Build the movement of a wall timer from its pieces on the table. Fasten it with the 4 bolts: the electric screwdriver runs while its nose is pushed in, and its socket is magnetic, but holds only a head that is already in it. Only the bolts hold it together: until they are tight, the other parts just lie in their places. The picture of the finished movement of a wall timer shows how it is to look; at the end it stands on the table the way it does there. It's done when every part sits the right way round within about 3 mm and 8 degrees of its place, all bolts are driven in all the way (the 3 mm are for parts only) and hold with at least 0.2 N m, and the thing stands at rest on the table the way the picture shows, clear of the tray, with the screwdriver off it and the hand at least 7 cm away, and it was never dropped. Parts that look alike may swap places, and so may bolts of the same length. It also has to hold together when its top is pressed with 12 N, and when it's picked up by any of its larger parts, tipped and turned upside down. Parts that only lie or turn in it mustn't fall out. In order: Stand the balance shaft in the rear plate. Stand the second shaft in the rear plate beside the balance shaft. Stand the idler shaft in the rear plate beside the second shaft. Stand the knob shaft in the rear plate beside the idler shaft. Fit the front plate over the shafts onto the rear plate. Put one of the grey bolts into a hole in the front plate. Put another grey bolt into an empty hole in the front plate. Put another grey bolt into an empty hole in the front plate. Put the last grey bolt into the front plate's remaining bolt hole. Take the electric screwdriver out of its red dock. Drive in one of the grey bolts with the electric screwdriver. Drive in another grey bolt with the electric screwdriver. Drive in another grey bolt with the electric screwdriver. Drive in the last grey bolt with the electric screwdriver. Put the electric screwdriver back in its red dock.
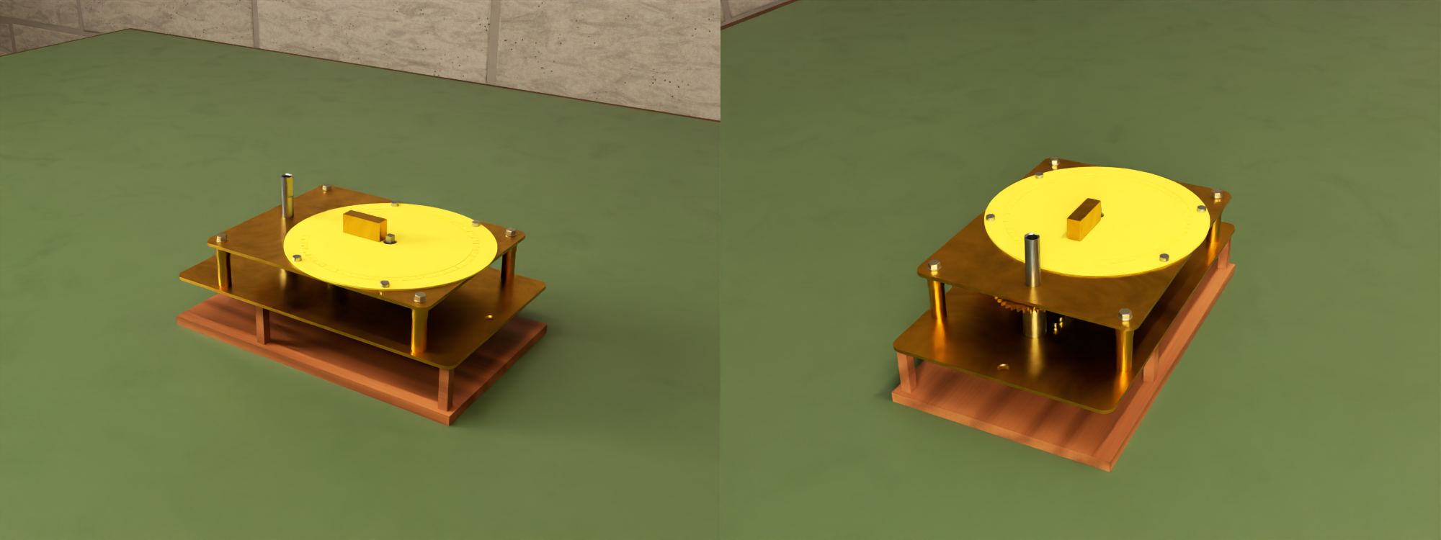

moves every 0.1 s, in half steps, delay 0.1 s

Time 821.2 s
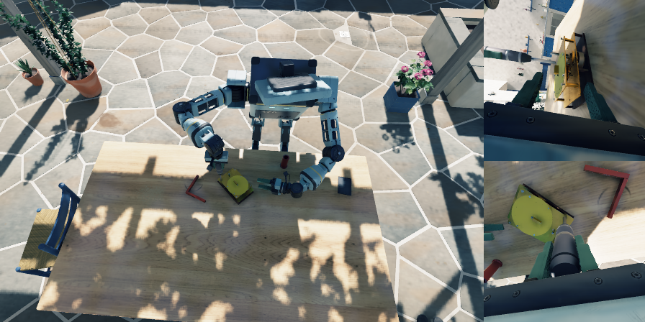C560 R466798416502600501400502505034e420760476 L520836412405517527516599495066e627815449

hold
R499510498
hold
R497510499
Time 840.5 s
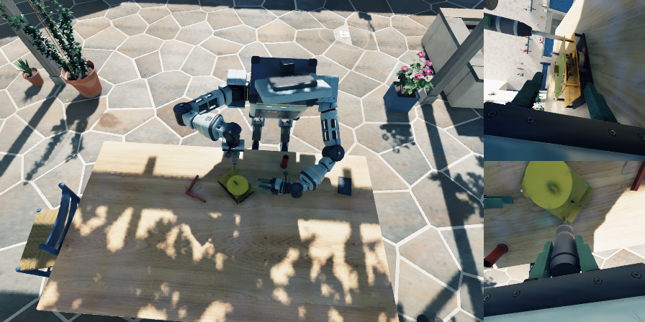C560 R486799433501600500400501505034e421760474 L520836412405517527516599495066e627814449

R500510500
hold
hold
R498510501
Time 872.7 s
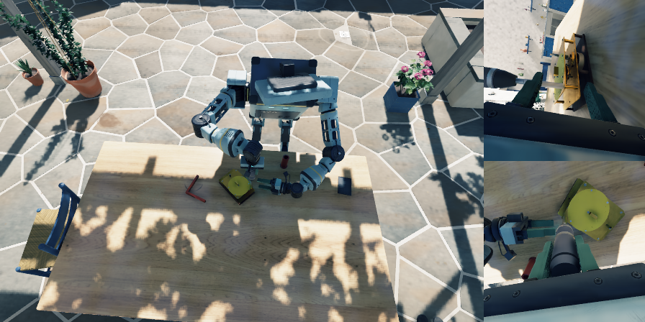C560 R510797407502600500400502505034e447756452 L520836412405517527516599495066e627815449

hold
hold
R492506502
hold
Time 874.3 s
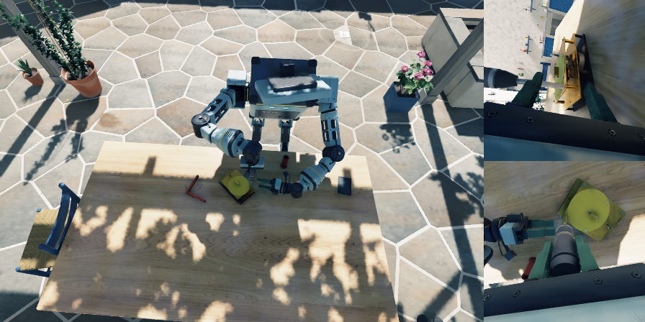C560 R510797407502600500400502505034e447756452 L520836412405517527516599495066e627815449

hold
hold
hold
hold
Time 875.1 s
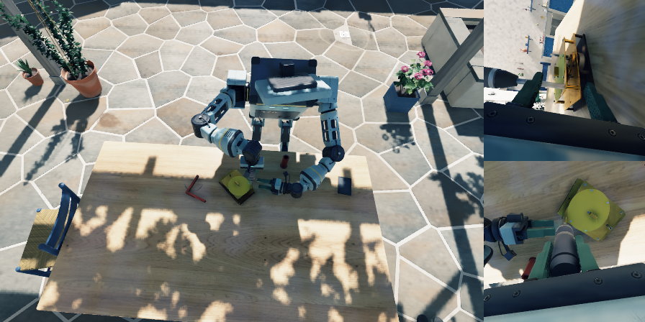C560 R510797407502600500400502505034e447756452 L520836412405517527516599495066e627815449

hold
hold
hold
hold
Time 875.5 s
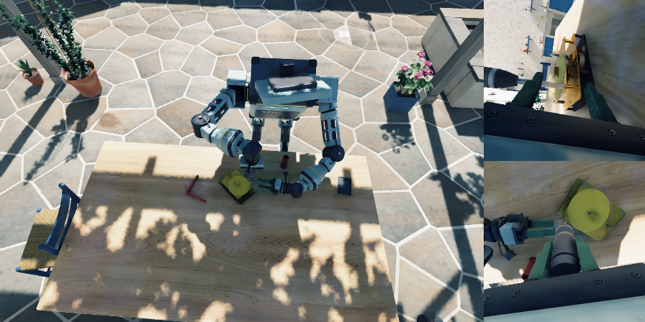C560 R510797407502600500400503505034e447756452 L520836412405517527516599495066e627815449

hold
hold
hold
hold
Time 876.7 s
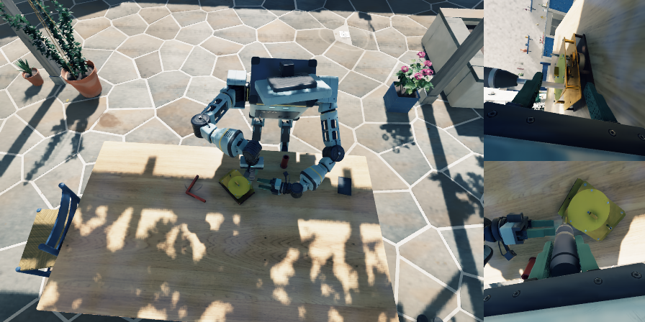C560 R510797407503600500400503505034e447756452 L520836412405517527516599495066e627815449

hold
hold
hold
hold
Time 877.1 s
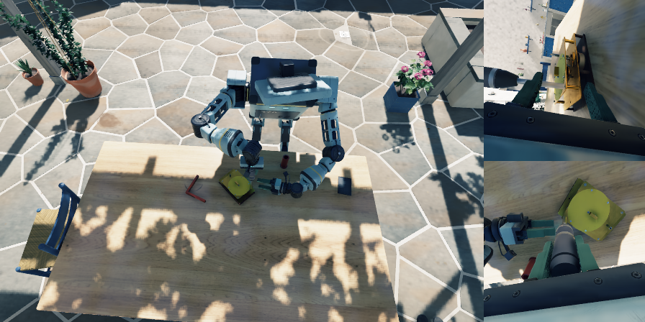C560 R510797407503600500400503505034e447757452 L520836412405517527516599495066e627815449

hold
hold
hold
hold
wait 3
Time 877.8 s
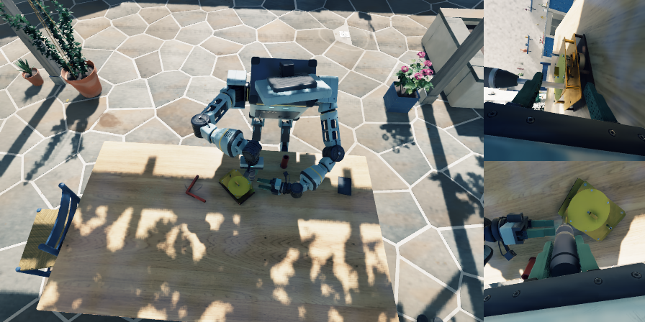C560 R510797407503600500400503505034e447757453 L520836412405517527516599495066e627815449

hold
hold
hold
hold
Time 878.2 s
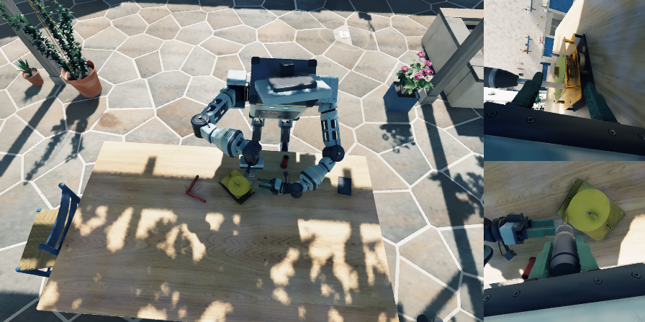C560 R510797407503600500400503505034e447757453 L520836412405517527516599495066e627815449

hold
hold
hold
hold
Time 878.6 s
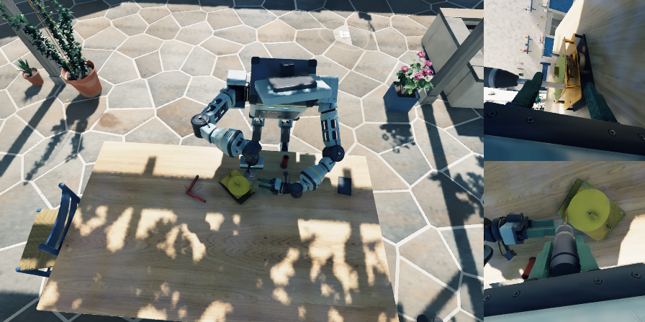C560 R510797407503600500400503505034e447757453 L520836412405517527516599495066e627815449

hold
hold
hold
hold
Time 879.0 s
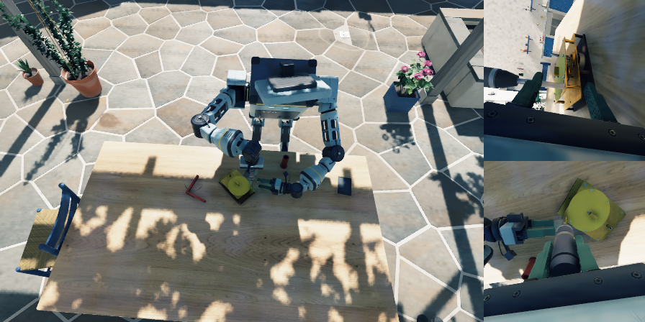C560 R510797407503600500400503505034e447757453 L520836412405517527516599495066e627815449

hold
hold
hold
hold
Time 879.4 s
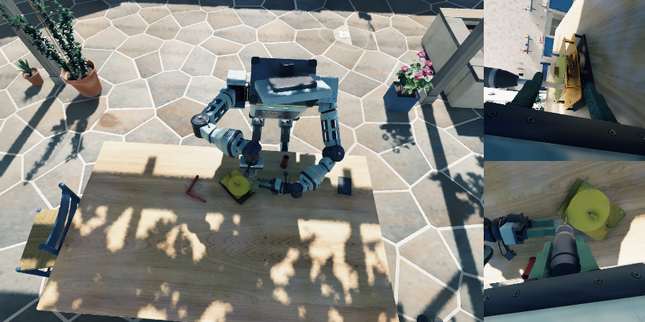C560 R510797407503600500400503505034e447757453 L520836412405517527516599495066e627815449

hold
hold
hold
hold
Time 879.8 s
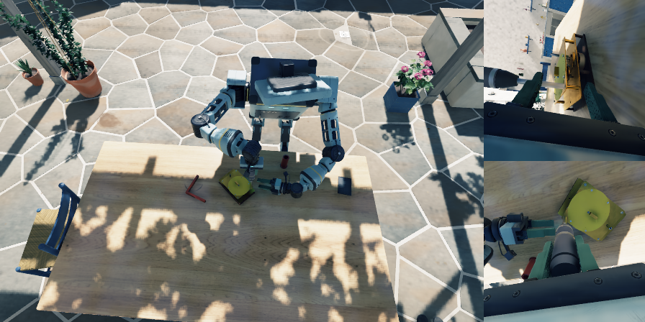C560 R510797407503600500400503505034e447757453 L520836412405517527516599495066e627815449

hold
hold
hold
hold
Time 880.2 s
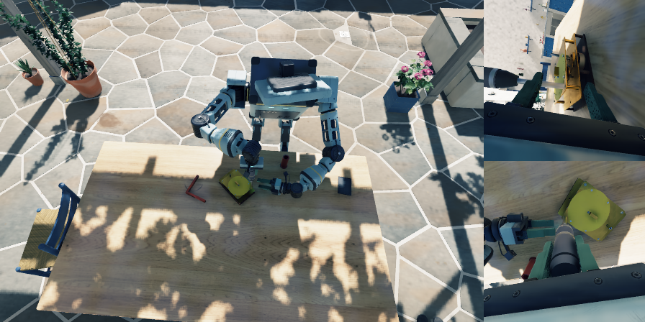C560 R510797407503600500400503505034e447757453 L520836412405517527516599495066e627815449

hold
hold
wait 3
R498502501
R500502500
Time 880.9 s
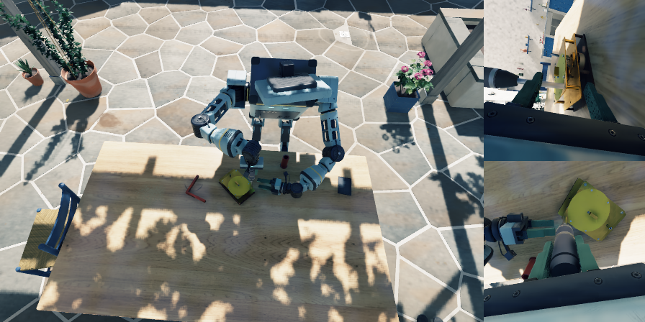C560 R510797407503600500400503506034e447757453 L520836412405517527516599495066e627815449

hold
R502502499
R504500500
R506500499
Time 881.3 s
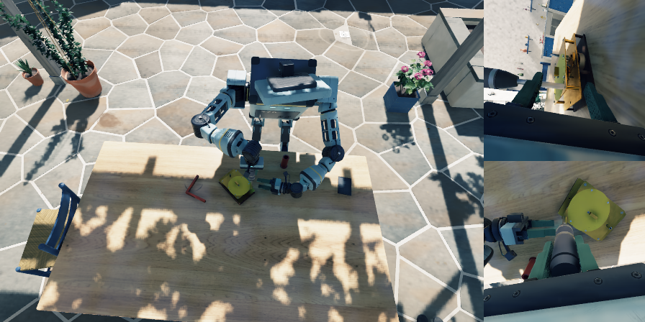C560 R510797407503600500400502506034e447757452 L520836412405517527516599495066e627815449

R506498499
R506498499
hold
hold
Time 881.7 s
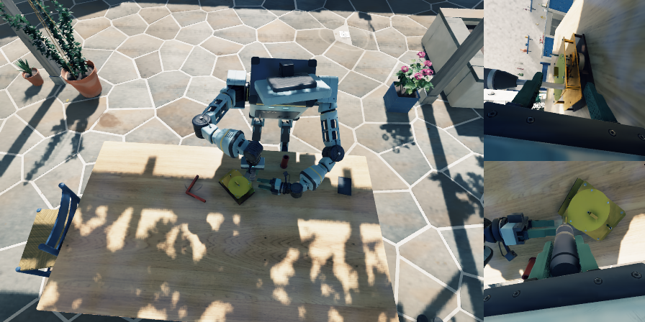C560 R510797407501600500400501506034e448756452 L520836412405517527516599495066e627815449

hold
hold
hold
hold
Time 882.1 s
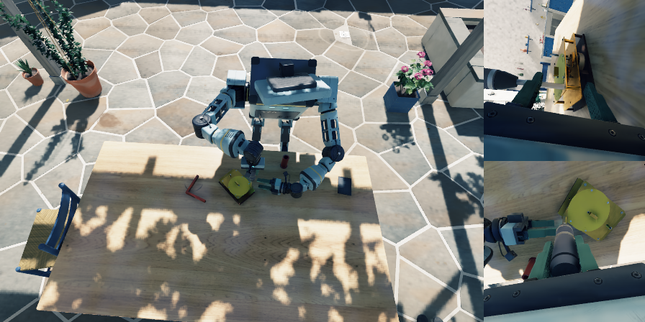C560 R510797407501600500400501506034e448756452 L520836412405517527516599495066e627815449

hold
hold
hold
hold
hold
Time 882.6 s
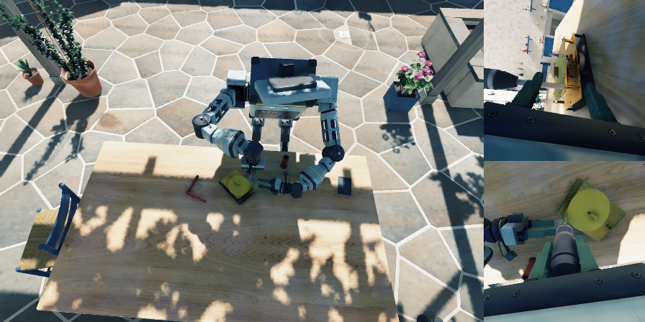C560 R510797407501600500400501506034e448756452 L520836412405517527516599495066e627815449

hold
hold
hold
hold
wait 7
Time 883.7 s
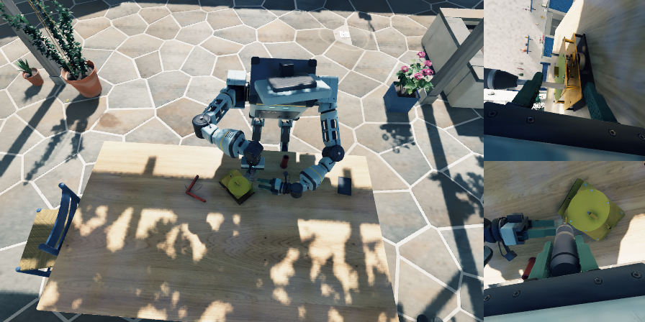C560 R510797407501600500400501506034e448756452 L520836412405517527516599495066e627815449

hold
hold
hold
hold
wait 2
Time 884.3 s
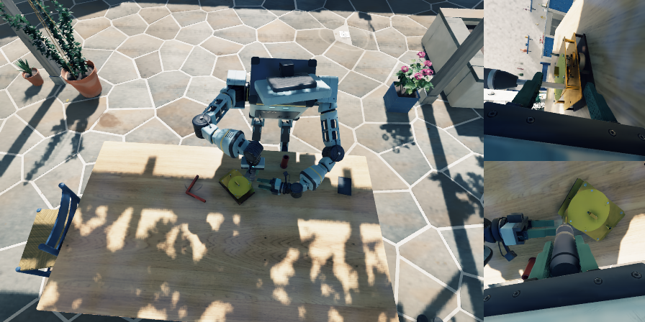C560 R510797407501600500400501505034e448756452 L520836412405517527516599495066e627815449

hold
hold
hold
hold
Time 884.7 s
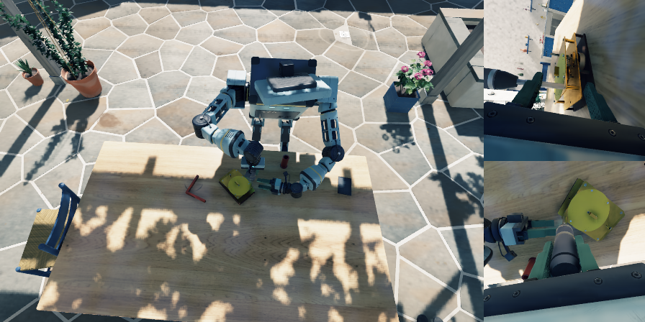C560 R510797407501600500400501506034e448756452 L520836412405517527516599495066e627815449

hold
hold
hold
hold
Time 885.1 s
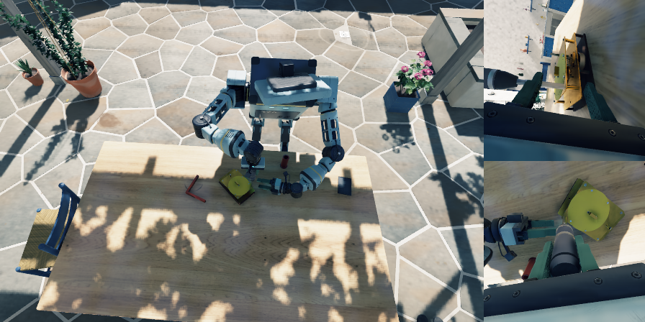C560 R511797407501600501400501506034e449756451 L520836412405517527516599495066e627815449

hold
hold
hold
hold
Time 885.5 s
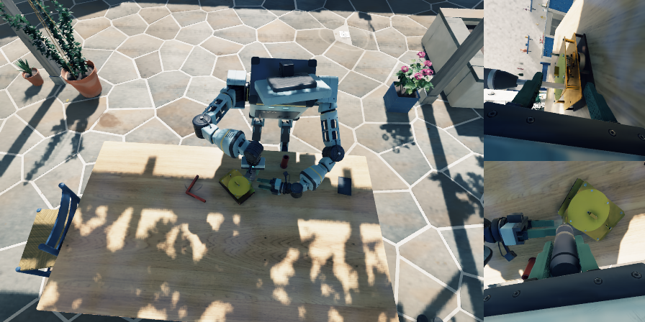C560 R511797407501600501400501506034e449756451 L520836412405517527516599495066e627815449

hold
hold
hold
hold
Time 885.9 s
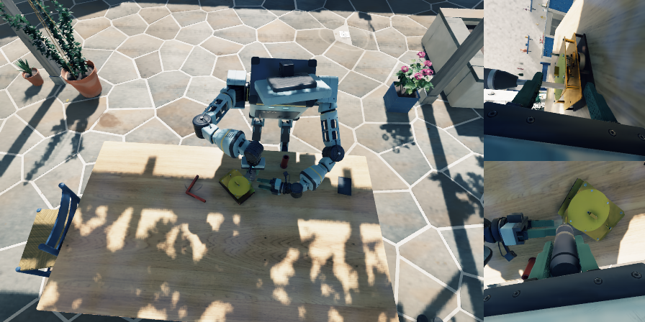C560 R511797407501600501400501506034e449756451 L520836412405517527516599495066e627815449

hold
hold
hold
R500498500
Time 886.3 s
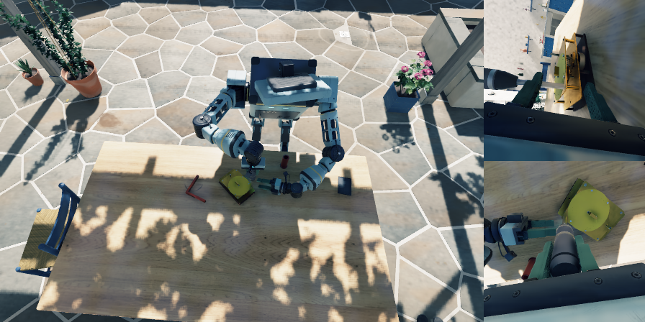C560 R511797407501600501400501506034e449756451 L520836412405517527516599495066e627815449

hold
R498498501499500498500
hold
hold
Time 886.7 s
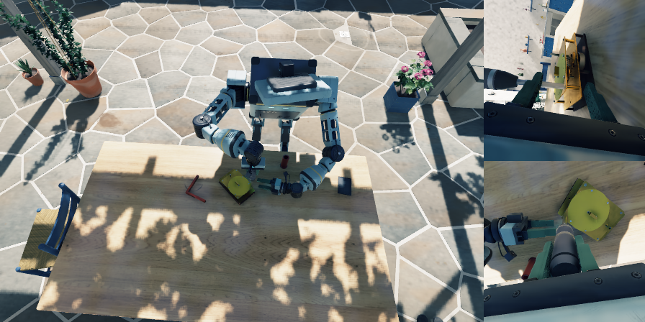C560 R511797407501600501400501505034e449756451 L520836412405517527516599495066e627815449

R500496500
hold
R503496501
R504496502
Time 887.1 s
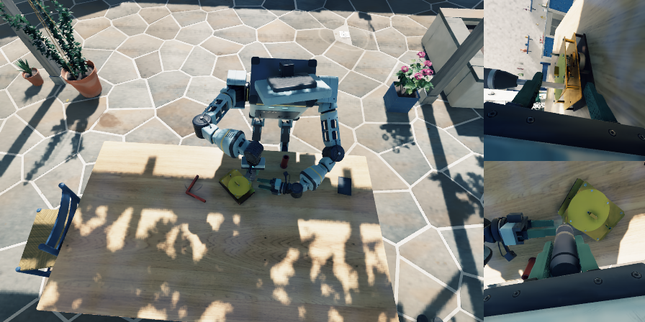C560 R511797407501600501400501506034e449756451 L520836412405517527516599495066e627815449

R502496503
hold
R500496504
R499494503
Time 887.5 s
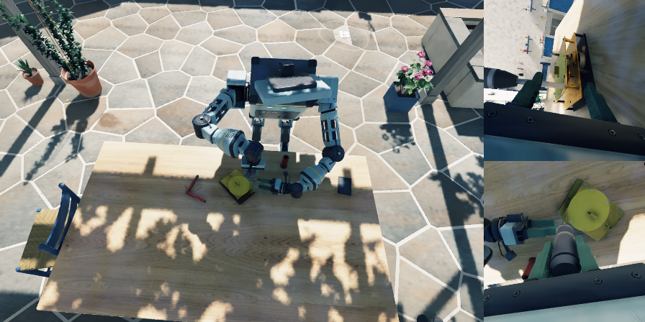C560 R511797407501600500400501506034e448756452 L520836412405517527516599495066e627815449

R498494501
R497494499
R498494497
hold
